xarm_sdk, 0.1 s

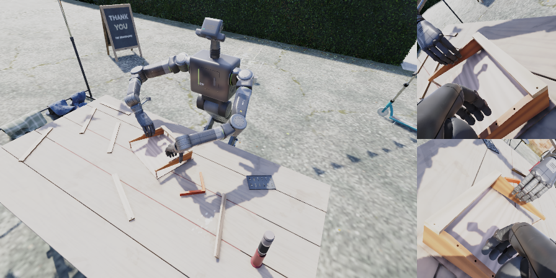R 433 -219 68, 0 0 -100, 20 98 0, 47, tips 15 16 125, 21 78 125, 4 78 125, -12 78 122, -28 80 109. L 525 70 71, -1 0 -100, 42 91 0, 47, tips 15 -16 125, 21 -78 125, 4 -78 125, -12 -78 122, -28 -80 109. Base. Camera 1210 611 948, -68 -35 -65, -50 87 5
right.set_servo_cartesian([433.2, -218.9, 68.3, -179.9, -0.1, 168.4])
right.set_gripper_position(415)
right.move_thumb(15.3, 15.8, 124.7)
right.move_index(20.9, 77.6, 125.4)
right.move_middle(4.1, 77.7, 125.1)
right.move_ring(-12.3, 78.3, 121.8)
right.move_little(-27.9, 80.4, 109.2)
left.set_servo_cartesian([525.5, 70.0, 70.9, -179.8, -0.5, 155.4])
left.set_gripper_position(415)
left.move_thumb(15.4, -15.7, 124.7)
left.move_index(20.9, -77.6, 125.4)
left.move_middle(4.1, -77.7, 125.1)
left.move_ring(-12.3, -78.2, 121.7)
left.move_little(-28.0, -80.4, 109.2)
base.move(0.0, 0.0, 0.0)

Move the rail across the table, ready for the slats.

right.set_servo_cartesian([433.4, -219.0, 59.1, -179.8, 0.0, 168.3])
right.set_gripper_position(412)
right.move_thumb(15.1, 15.4, 124.6)
right.move_index(21.0, 78.2, 125.4)
right.move_middle(4.1, 77.6, 125.1)
right.move_ring(-12.4, 78.9, 121.8)
right.move_little(-27.9, 80.7, 109.2)
left.set_servo_cartesian([525.7, 69.9, 61.9, -179.9, -0.3, 155.4])
left.set_gripper_position(413)
left.move_thumb(15.2, -15.3, 124.6)
left.move_index(21.0, -78.2, 125.4)
left.move_middle(4.1, -77.6, 125.1)
left.move_ring(-12.4, -78.5, 121.7)
left.move_little(-27.9, -80.7, 109.2)
